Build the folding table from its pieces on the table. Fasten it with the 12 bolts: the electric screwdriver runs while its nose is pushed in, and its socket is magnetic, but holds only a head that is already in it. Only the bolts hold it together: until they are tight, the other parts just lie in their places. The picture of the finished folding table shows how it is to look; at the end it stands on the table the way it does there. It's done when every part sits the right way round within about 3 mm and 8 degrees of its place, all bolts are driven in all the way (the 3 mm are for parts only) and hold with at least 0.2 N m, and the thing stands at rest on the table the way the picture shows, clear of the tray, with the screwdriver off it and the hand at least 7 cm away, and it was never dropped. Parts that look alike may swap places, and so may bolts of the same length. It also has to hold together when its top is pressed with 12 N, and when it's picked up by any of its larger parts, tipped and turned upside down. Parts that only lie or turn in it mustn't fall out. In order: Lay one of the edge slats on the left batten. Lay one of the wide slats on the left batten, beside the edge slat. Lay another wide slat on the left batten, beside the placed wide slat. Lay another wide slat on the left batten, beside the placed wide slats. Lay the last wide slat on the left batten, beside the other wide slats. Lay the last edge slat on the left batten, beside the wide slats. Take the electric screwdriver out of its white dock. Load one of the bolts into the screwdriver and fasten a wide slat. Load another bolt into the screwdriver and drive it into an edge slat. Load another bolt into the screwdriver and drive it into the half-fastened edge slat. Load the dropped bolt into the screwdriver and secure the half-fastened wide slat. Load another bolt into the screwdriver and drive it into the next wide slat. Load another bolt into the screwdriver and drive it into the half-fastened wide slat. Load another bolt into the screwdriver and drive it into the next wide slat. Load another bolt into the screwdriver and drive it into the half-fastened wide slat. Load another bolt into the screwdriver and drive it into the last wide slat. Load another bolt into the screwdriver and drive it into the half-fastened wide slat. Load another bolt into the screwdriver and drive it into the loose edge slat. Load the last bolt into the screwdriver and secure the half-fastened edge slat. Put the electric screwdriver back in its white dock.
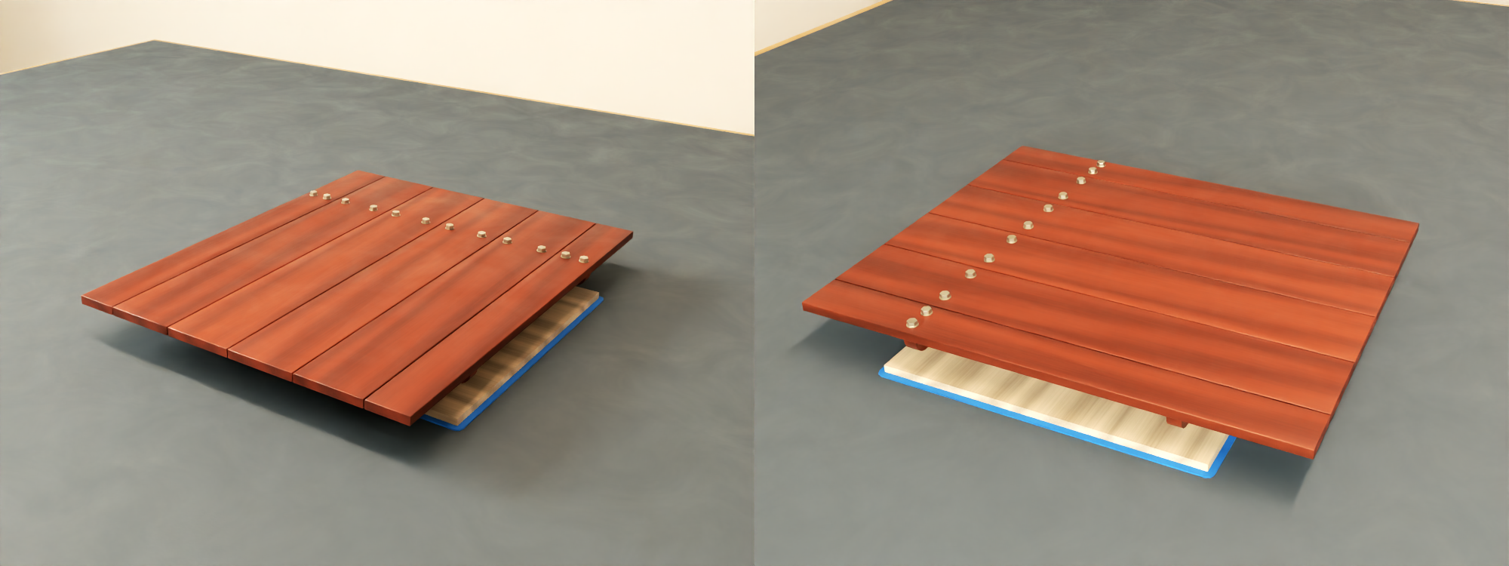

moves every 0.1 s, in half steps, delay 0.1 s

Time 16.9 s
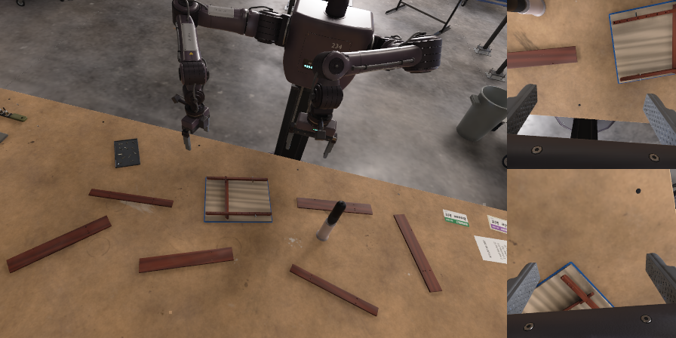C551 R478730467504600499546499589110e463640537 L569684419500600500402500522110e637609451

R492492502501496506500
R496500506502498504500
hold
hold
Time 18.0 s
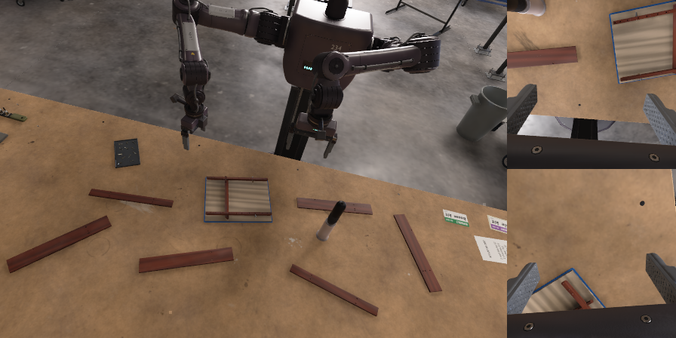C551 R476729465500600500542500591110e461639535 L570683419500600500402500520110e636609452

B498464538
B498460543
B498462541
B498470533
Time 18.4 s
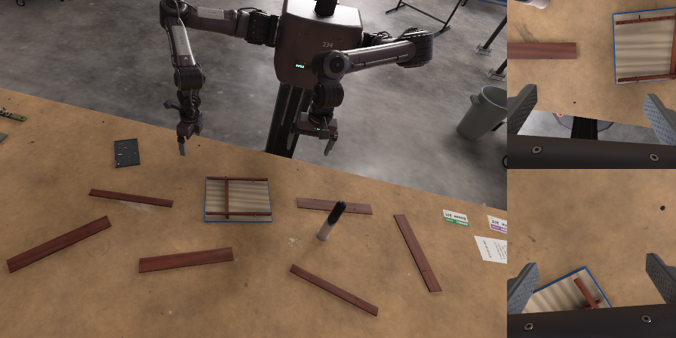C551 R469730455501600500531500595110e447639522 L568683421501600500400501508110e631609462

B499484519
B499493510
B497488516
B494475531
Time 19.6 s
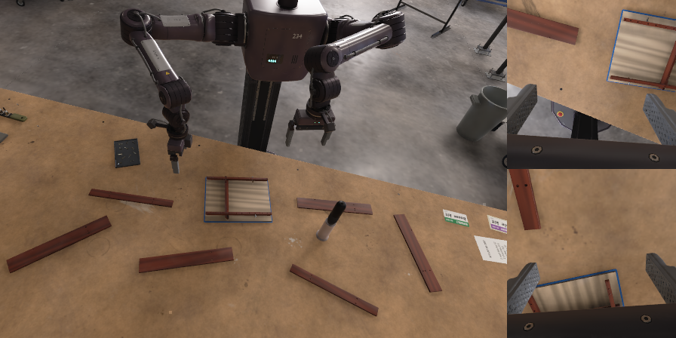C551 R468729439500600500509500600110e430638499 L572684427500600500401500486110e623609481

hold
hold
hold
hold
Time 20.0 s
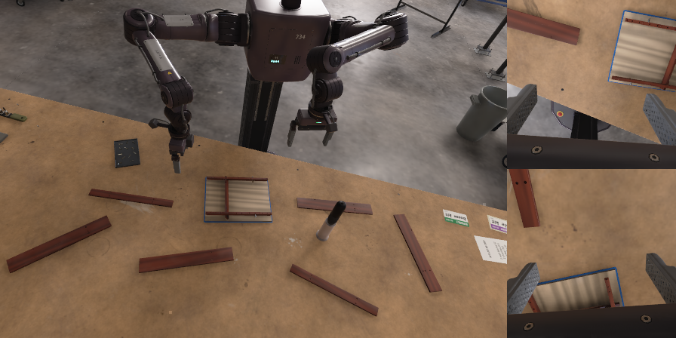C551 R466729439501600500509500600110e430639500 L570683427501600500401501486110e622609481

hold
hold
hold
hold
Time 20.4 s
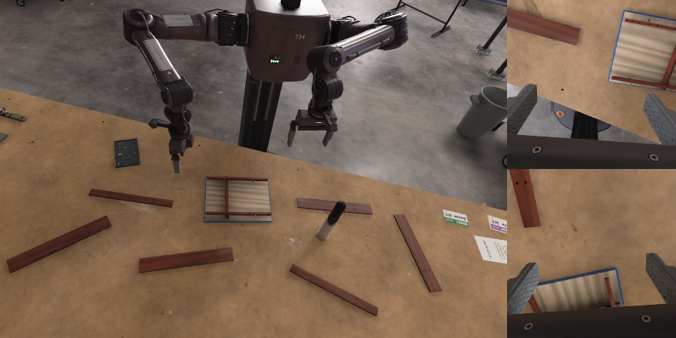C551 R467729439500600500509500600110e430639500 L571683427500600500401500486110e622609481

hold
hold
hold
hold
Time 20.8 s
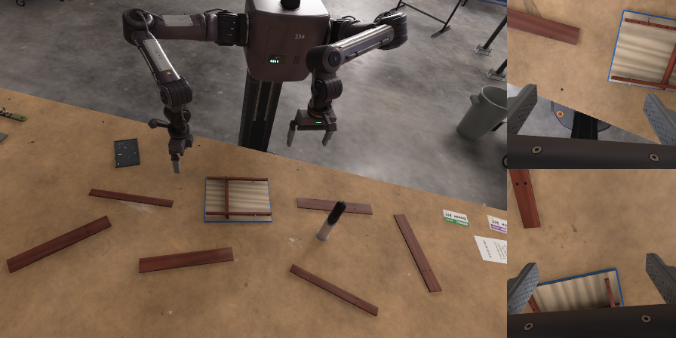C551 R466729439500600500509500600110e430639500 L571683427501600500401500486110e622609481

hold
hold
hold
R494498501
R485498496500500500460
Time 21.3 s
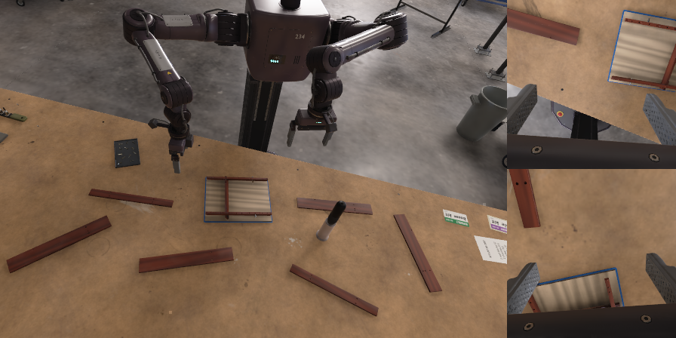C551 R466729439500600500509500600110e430639500 L571683427500600500401500486110e622609481

R466498489500500500460
R448498483500500500460
R432496477
R423496472
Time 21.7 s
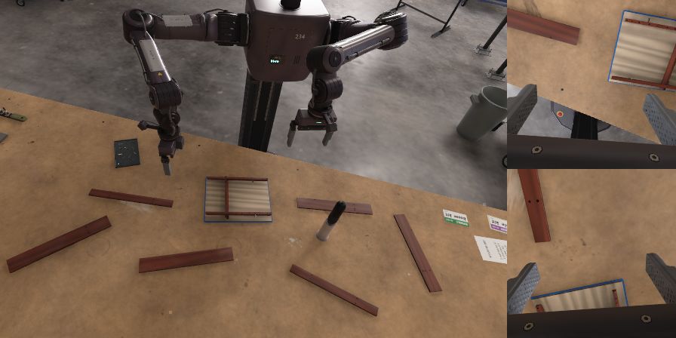C551 R455729435501600500509500600100e429640501 L571683427500600500401500486110e622609481

R419498469498500501460
R417498468498500501473
R413498470
R410496469
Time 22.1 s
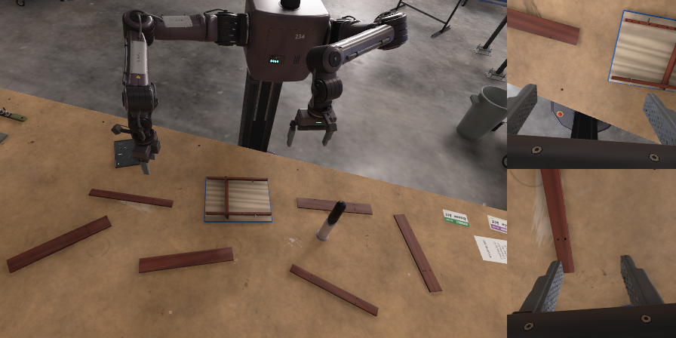C551 R433729426501600500509500600059e430640499 L571683427500600500401500486110e622609481

R410494469
R412494468499502503500
R421494473
R433496479
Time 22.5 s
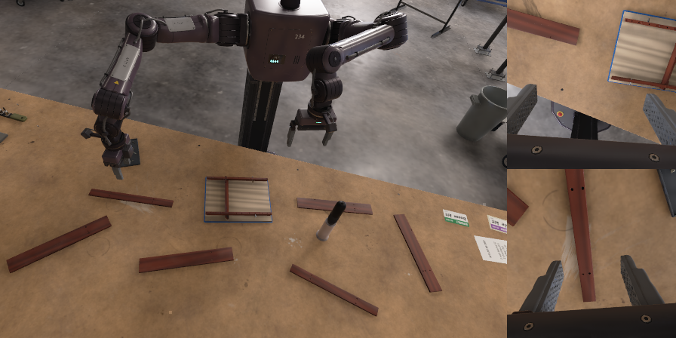C551 R414729419501600500510500599059e435638490 L571683427501600500401500486110e622609481

R450498484
R471498489
R488498497e519516474
Le492502497
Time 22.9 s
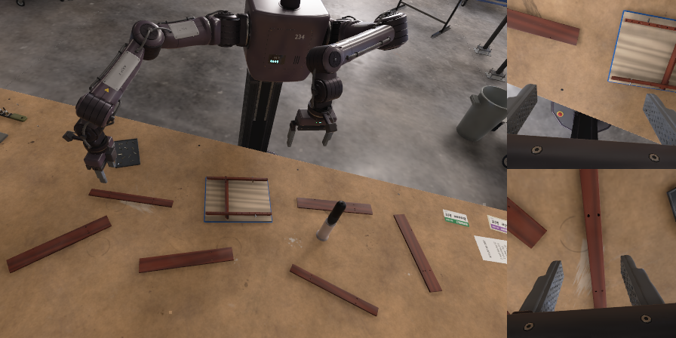C551 R407729417500600499510501599059e440640483 L571683427500600500401500486110e623608481

R501500506
hold
hold
hold
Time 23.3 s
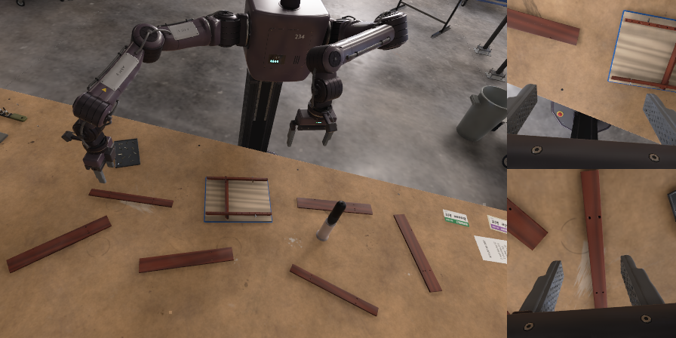C551 R407729417500600499510501599059e439642483 L571683427500600500401500486110e622608481

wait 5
R504496505500500500492
R506504504
R511516504
R521536503
R535558504
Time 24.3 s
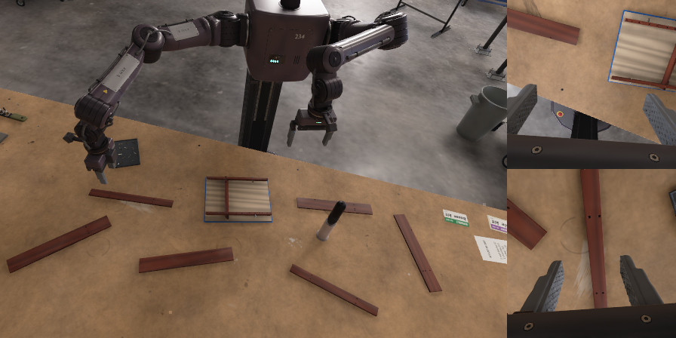C551 R409732417500600500510500600051e439643483 L571683427500600500401500486110e622608481

R543574502
R547580500
R544578499
R533570500
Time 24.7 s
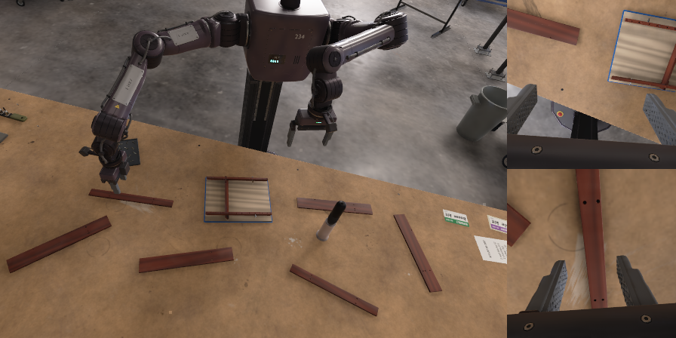C551 R419751416500600500510500599051e440650482 L571683427500600500401500486110e622608481

R521554503
R511540506
R506526504
R504516503
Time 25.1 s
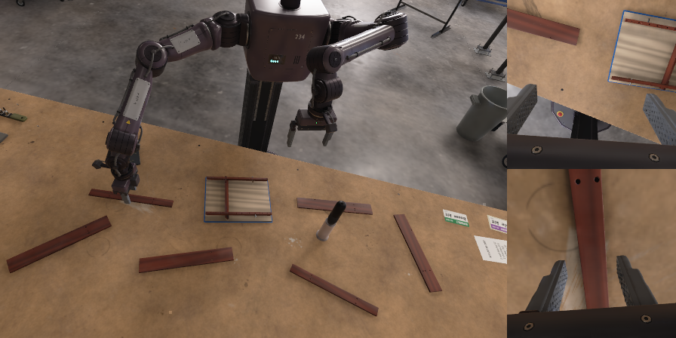C551 R422761416500600500510500599051e442655480 L571683427500600500401500486110e622608481

R502510504
R502506504
R502504504
hold
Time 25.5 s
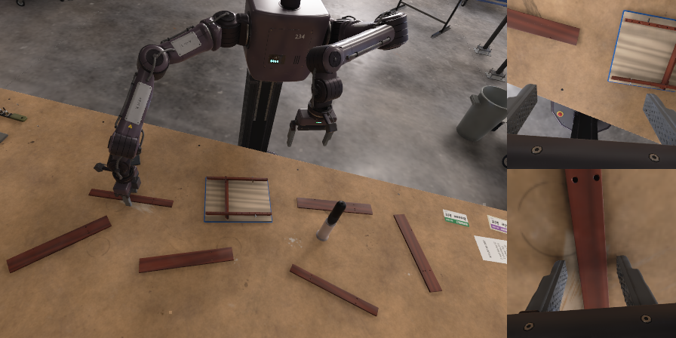C551 R422764416500600500510500599051e443656479 L571683427500600500401500486110e622608481

R501498502
R501498502500500500472
hold
hold
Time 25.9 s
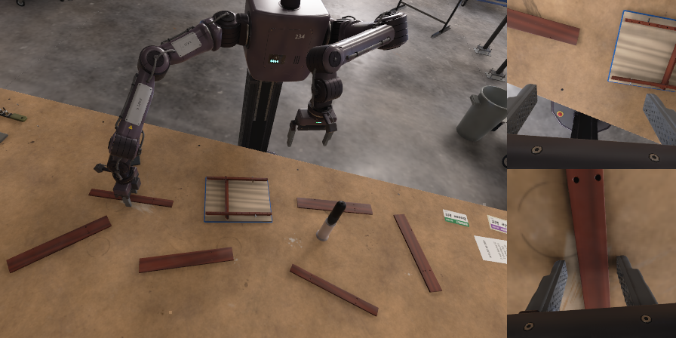C551 R422764416500600500510500599051e443657479 L571683427500600500401500486110e622608481

hold
hold
hold
hold
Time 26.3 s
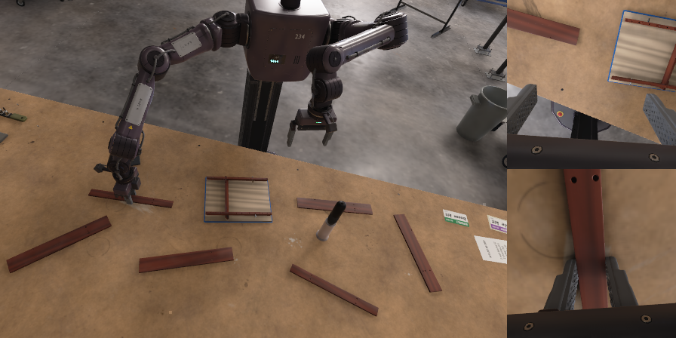C551 R422764416500600500510500599028e443657479 L571683427500600500401500486110e622609481

R502498504500500500494
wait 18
R502492504 L502500504499502503460
R502484504 L503502505498506510460e519496507
R509470505 L506508508496512520460
R519454507499500498500 L507510510492520530500
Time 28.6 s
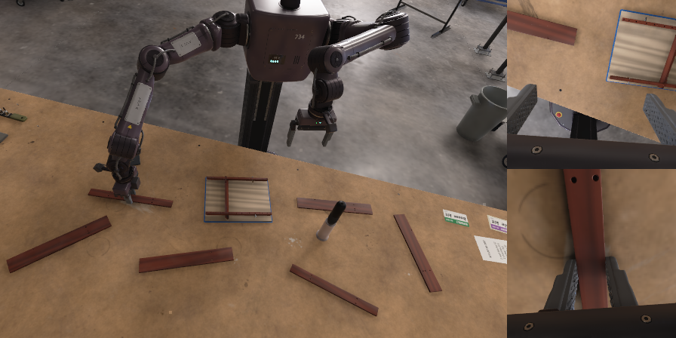C551 R422762416500600500510500600028e442655480 L571684427493600498401493492110e629609483

R533444509501500493500 L508512512489526538500
R552440511503502488500 L508514512487528544460
R568442512503504483500 L507516510484530547467
R576446515502504481500e489478514 L507514510481530549500
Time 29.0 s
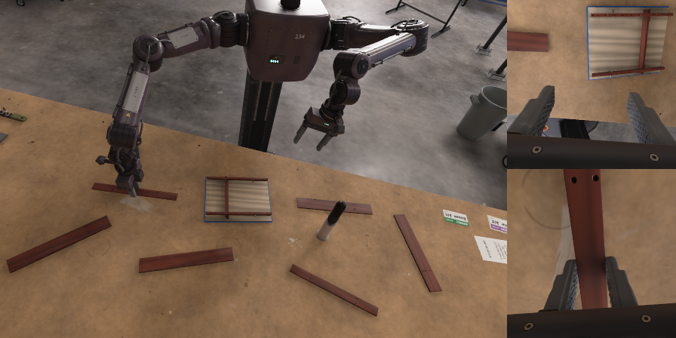C551 R432749418509600501512498599028e437649486 L572688429461592494409462515053e652620488

R583448516504502480500 L508512512475530549500e589570549
R588446518503504479500e491486513 L509512514472528548500
R591442519505504478500 L510514513472524548500e563576554
R593438518504504476500e495486509 L510508511469522548500
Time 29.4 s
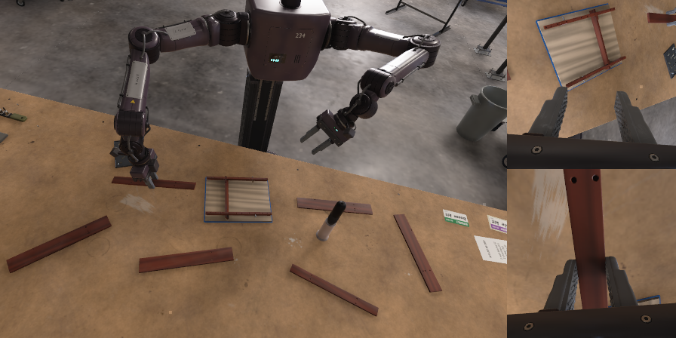C551 R451737421524597503514494599028e434646491 L573690431429569489434438543048e670634501

R590442518505504478500 L510512513468520544500e538566548
R586442515503504479500e498490505 L510506511468516544500
R585446517506502480500 L512512512466514545500e521562536
R589440516505502478500e499490503 L514508511462512546500
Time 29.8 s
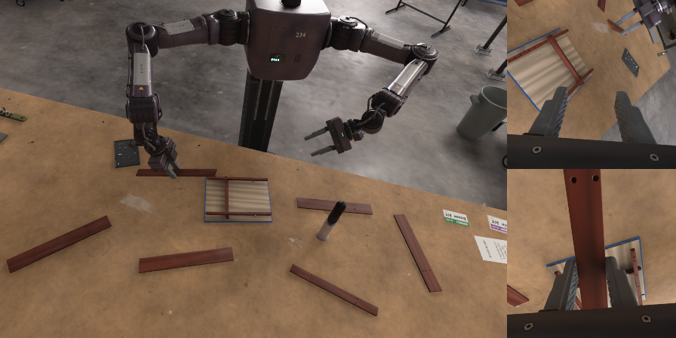C551 R468726424538592504515489598028e432645493 L575692433410542487460434564048e677646511

R588444518505504478500 L515512513464510546500e508562521
R582438515505504478500 L516504510464506541500
R583446516507504477500 L511506510472504531500
R593456518506504475500 L506508508483502521500
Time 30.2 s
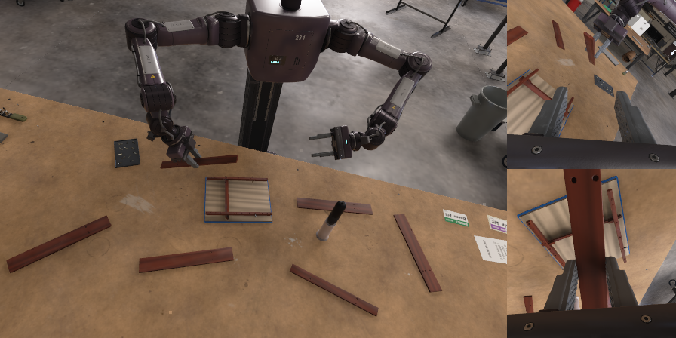C551 R487713428553585507515483597028e432644495 L579694435401508486484446582048e678658515

R597468519506504471500 L503502505493500512500
R597482519508504465500
R597490519509504463500 L501500502498500501500
R602496519509504463500
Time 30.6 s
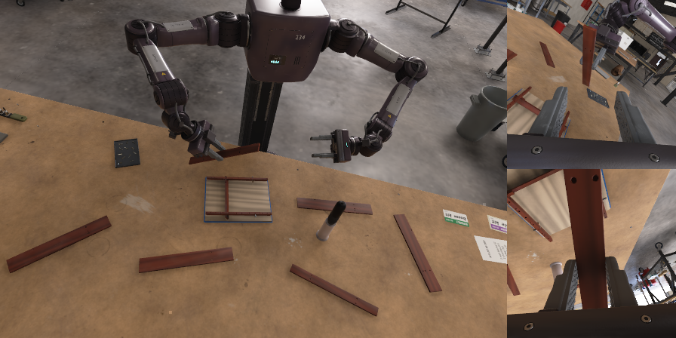C551 R511708432573567511512472595028e431647496 L579695436401500486488450586048e678660515

R608498518511506462500
R610496519510506460500e509522482
R604496520510504460500 Le498500496
R598496516511504462500e518534472
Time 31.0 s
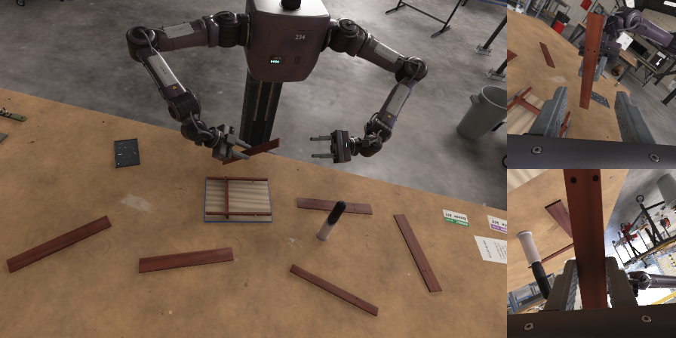C551 R532707436588546513506462592028e433652493 L579695435401500486488450586048e678660514

R596494517512504464500
R602490519511504462500
R597494519510504464500
R585496516509502467500
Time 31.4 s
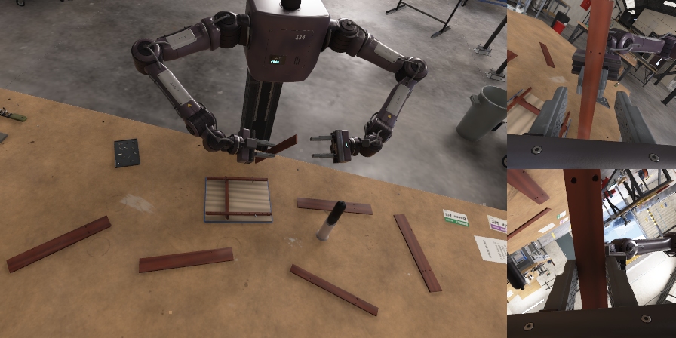C551 R557706440598515514494453588028e439662486 L579695435401500486488450586048e678660515

R565498511508502474500
R543500506505502482500
R524500504502502490500
hold
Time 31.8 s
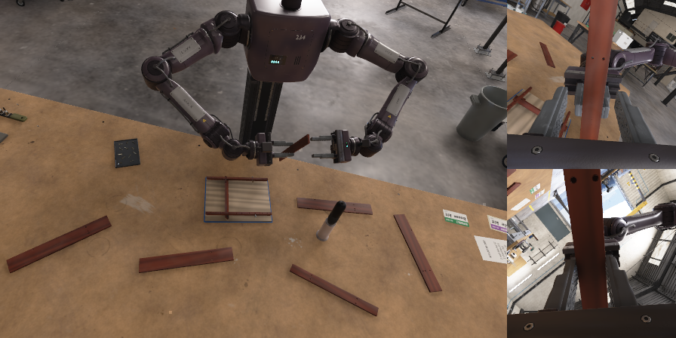C551 R568706441599500514488450586028e445671482 L579695435401500486488450586048e678660515

R501498502
L499498503
hold
hold
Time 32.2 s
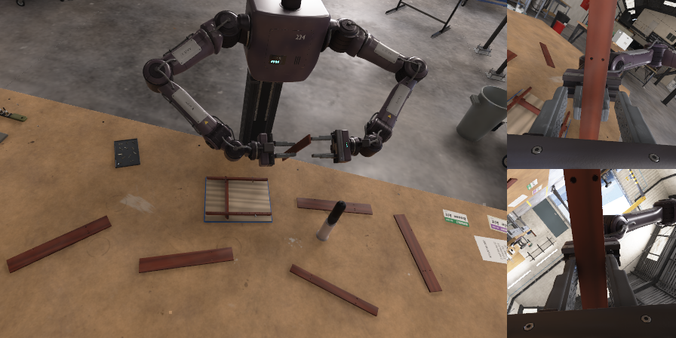C551 R568705441599500514488450586028e445671482 L579695436401500486488450586048e678660515

B499496494
B496488479
B493479461
B491472451
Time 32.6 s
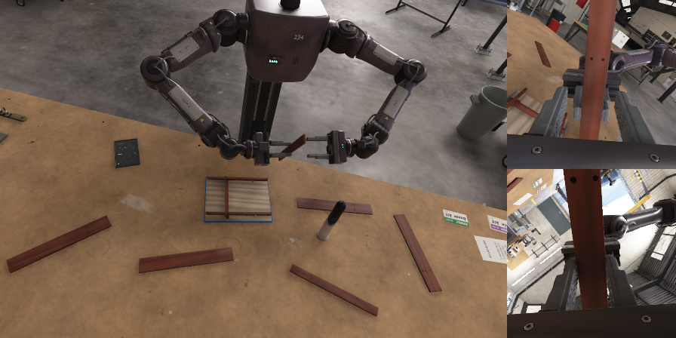C551 R552705441600501505496450587028e435671490 L564695435400499495496450586048e670660508

B491471450
B493477459
B496487477
hold
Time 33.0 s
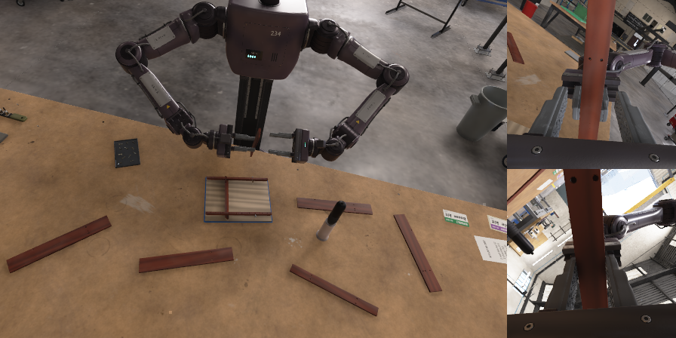C551 R529705444600499495504450587028e418671507 L539695437400500505504450586048e653660496

hold
hold
R495500503
hold
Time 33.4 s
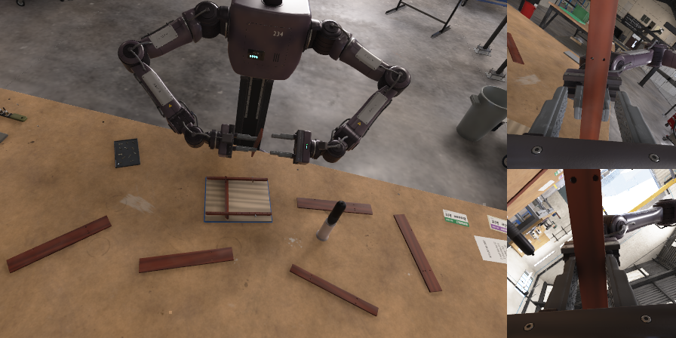C551 R532706444600500496504450587028e418671506 L543695436400500504504450586048e654660496

hold
hold
hold
hold
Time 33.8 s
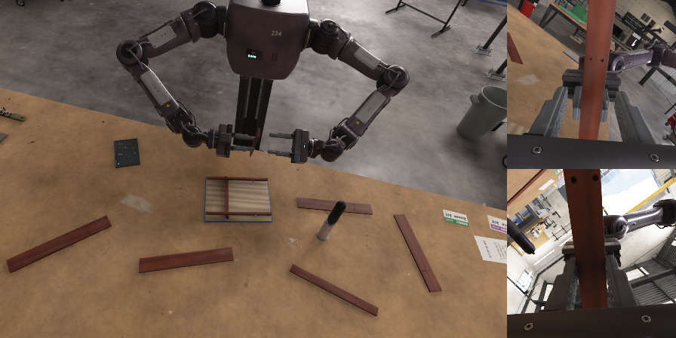C551 R532706444600500495504450587028e418671506 L542695436400500504504450586048e654660496

hold
hold
hold
hold
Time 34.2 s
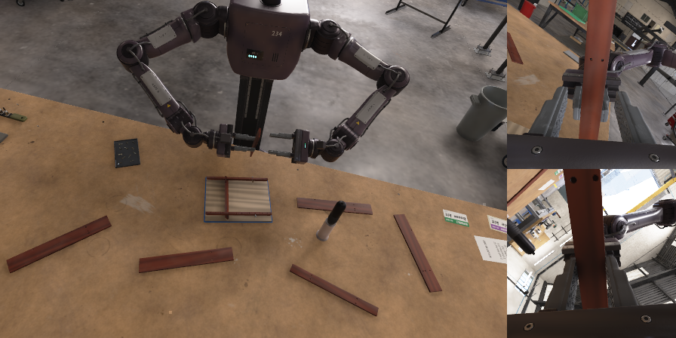C551 R532706444600500495504450587028e418671506 L542695436400500504504450586048e654660496

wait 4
L495498503
L488496503
L481496507
L473496508
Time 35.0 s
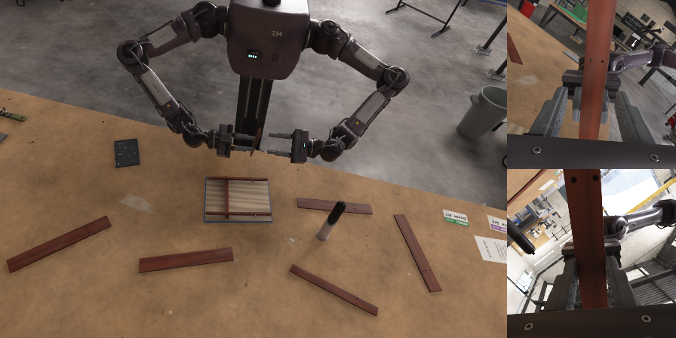C551 R532706444600500495504450587028e418671506 L540695436400500504504450586048e653660495

L468496508
L469496505498498501500
L474498506
L480498505
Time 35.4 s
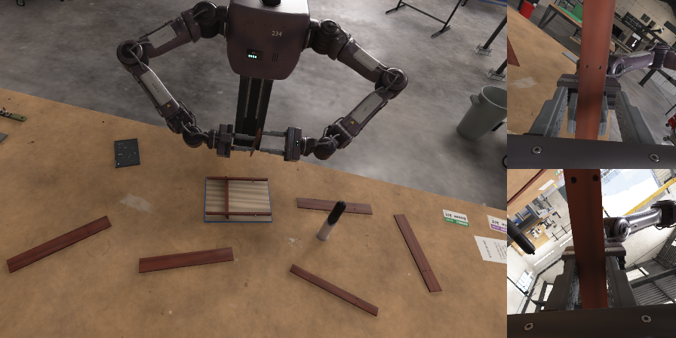C551 R532706444600500495504450587028e418671506 L534694437400499504504450587048e651662493

L486498502
hold
L496500502
L499498503500500500474
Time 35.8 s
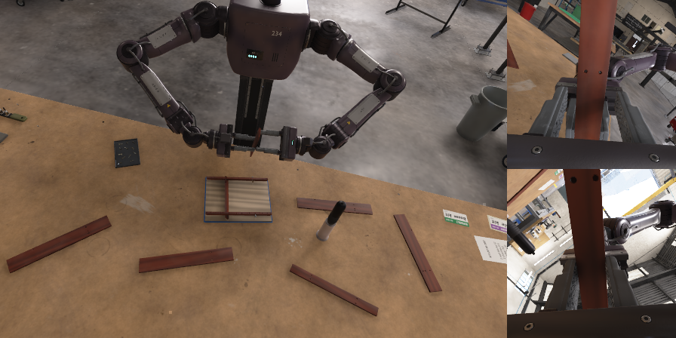C551 R532706444600500495504450587028e418671506 L531694437400499504503450587048e650662492

hold
hold
hold
hold
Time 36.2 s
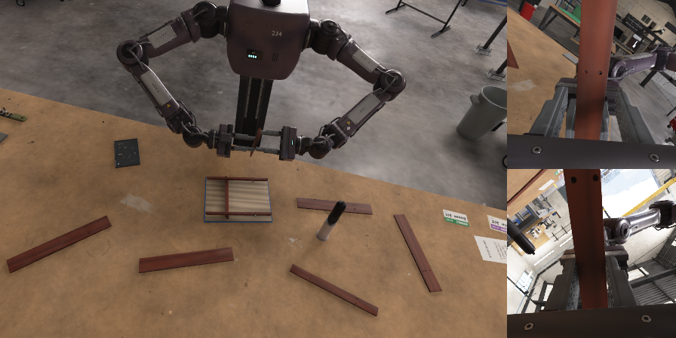C551 R532706444600500496504450587028e418671506 L531694437400499504503450587028e650662492

hold
hold
L500498504500500500493
L500498504500500500504
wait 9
R500500500500500500521
hold
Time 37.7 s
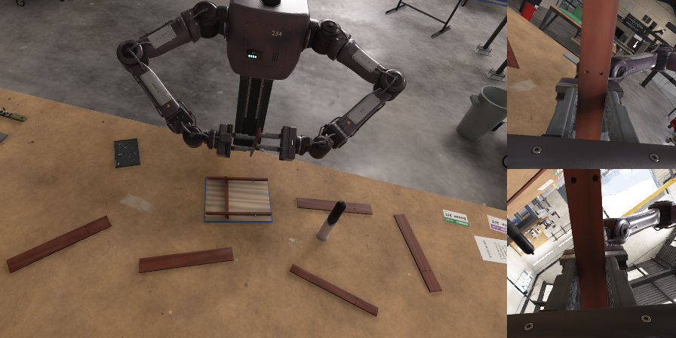C551 R532706444600500496503451587028e418671506 L531694437400500503503450587028e650662492

hold
R499498503
hold
hold
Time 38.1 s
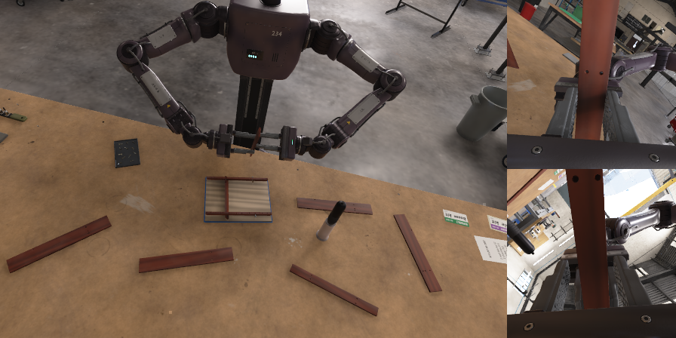C551 R532706444600500496504451587049e418671506 L531694438400499504503450587028e650662492

R497500504 L500500500
R489500501
R477498502 L501498502
R465496505
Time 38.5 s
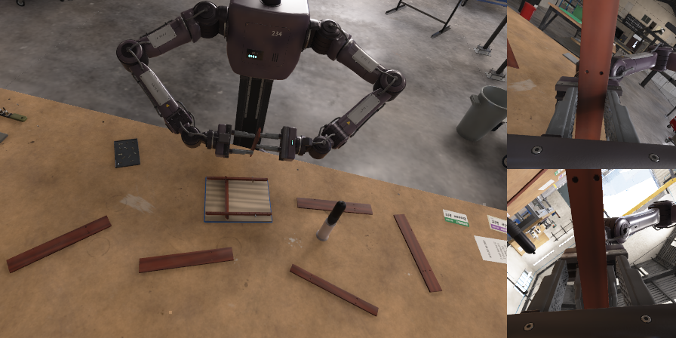C551 R529706444600500496504450587049e417670508 L531694437400499504503450587028e650662492

R463498506
R469498505500500500500
R481498502
R493498503
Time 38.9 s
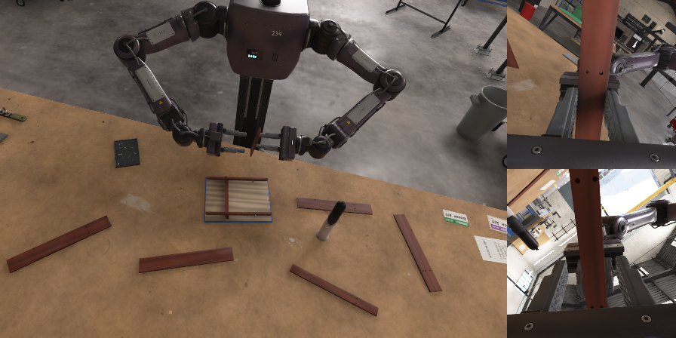C551 R522705444600500496504450587049e415668511 L531694437400499504503450587028e650662492

hold
hold
R501498502
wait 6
R499498503 L501500502
R488498503 L502506499504500494500
R475500503500500504500 L502514495507500488500
